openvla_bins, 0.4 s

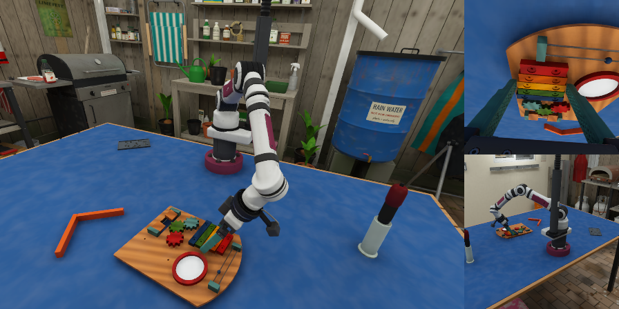R -47 214 562, -50 65 58, -44 38 -81, 80. Camera 485, 7 -89 -46

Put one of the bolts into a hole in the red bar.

122 108 123 133 136 125 245
